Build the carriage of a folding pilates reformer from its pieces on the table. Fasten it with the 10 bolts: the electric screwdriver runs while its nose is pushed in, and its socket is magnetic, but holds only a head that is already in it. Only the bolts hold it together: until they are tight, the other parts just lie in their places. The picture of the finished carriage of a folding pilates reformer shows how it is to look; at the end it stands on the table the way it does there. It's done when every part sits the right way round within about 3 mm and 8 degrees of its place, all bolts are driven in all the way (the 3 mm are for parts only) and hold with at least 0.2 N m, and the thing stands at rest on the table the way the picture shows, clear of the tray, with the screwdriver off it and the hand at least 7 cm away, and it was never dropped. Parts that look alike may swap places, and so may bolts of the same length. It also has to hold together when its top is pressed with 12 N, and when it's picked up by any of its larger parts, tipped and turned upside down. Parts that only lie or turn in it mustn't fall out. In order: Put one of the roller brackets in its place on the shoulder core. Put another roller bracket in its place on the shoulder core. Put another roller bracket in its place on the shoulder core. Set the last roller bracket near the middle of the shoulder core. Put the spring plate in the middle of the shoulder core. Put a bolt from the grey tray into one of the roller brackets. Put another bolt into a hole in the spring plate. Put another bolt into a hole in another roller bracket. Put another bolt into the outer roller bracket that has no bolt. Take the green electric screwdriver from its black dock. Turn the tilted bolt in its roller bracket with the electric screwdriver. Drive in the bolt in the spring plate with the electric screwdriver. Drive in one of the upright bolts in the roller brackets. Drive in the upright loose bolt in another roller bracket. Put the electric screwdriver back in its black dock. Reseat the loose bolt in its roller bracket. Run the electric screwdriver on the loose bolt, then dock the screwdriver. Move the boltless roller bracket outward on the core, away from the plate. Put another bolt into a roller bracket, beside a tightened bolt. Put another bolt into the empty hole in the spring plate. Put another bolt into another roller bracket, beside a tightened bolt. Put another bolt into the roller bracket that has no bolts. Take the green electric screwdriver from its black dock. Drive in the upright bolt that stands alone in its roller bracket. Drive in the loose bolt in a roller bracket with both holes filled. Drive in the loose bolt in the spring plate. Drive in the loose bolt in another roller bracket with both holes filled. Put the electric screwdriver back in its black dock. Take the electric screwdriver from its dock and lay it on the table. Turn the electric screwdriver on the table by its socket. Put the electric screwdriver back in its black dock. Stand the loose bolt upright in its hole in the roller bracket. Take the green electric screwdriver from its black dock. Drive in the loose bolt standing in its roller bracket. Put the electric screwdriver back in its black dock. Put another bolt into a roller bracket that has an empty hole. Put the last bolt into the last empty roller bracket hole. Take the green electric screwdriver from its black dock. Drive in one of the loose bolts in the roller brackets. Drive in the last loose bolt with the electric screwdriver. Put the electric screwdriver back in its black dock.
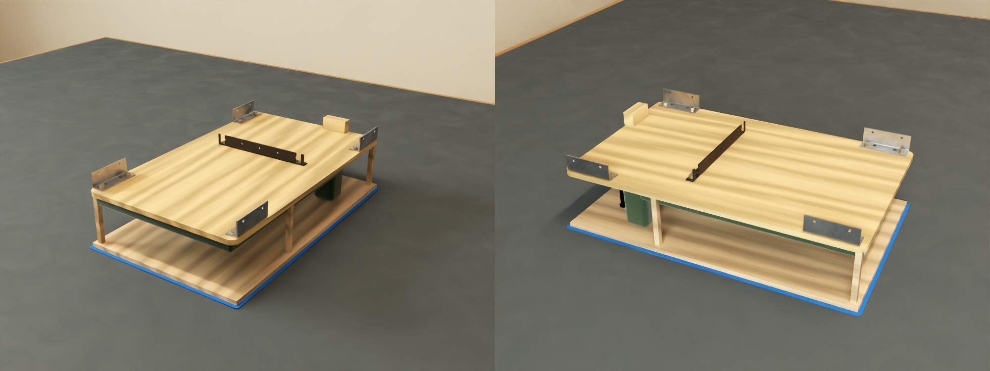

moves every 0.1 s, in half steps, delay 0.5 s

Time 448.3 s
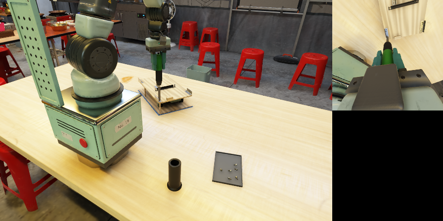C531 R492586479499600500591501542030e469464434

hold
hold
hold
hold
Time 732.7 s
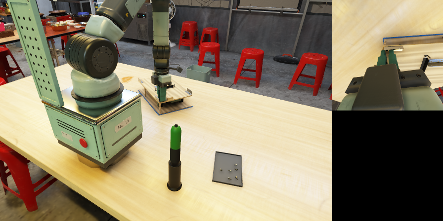C531 R494626481498600495444504583011e491489460

hold
hold
hold
hold
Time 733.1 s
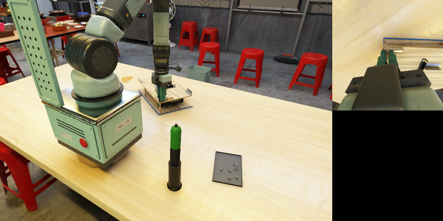C531 R494626481498600494440504580010e491489460

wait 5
R500500500499502498500
R502500499500510500500
R502502499502522499500
R502502499502528499500
R500502497502530499500
R500502497502530499500
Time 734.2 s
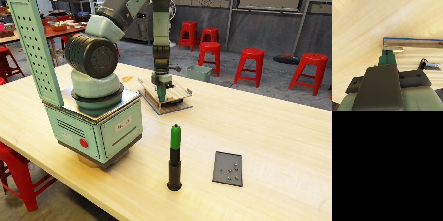C531 R494626481498600494440504580005e491489460

R502502499502530499500
R502502499502530499500
R500502497502530499500
R500502497502530499500
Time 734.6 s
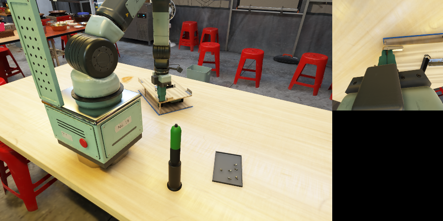C531 R494626480498600495454503589005e490489460

R499502498502528499500
R499502498502520499500
hold
hold
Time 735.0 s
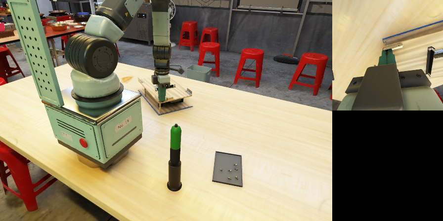C531 R495626480498600496474503597005e489488460

hold
hold
hold
hold
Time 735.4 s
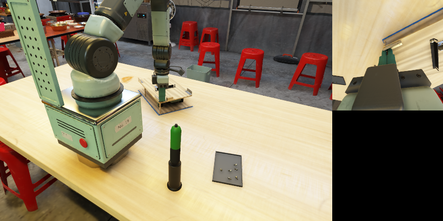C531 R495626479498600497488502599005e488488461

hold
R498502501500500500517
hold
hold
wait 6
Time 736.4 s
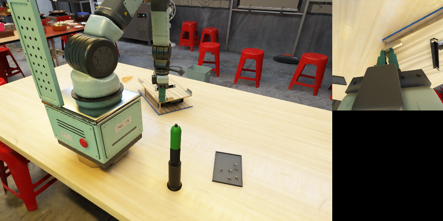C531 R495626479498600497488503599022e488488461

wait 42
R500500500500494500489
R501500502498480501500
R500502503498470501500
R498502504498464501500
R497500503498464501500
R498500504498464501500
R500500503498464501500
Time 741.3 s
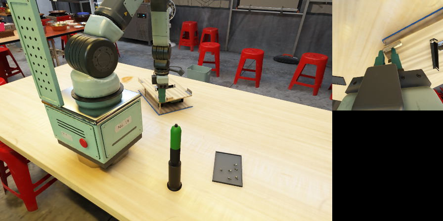C531 R495626479498600497485502599021e489488461

R500500503498464501500
R498500501498470501500
hold
hold
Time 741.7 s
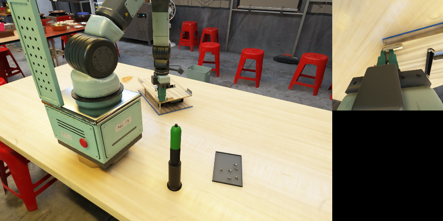C531 R494626480498600495460503592011e490489461

R500500500500500500500
R500500500500500500489
hold
hold
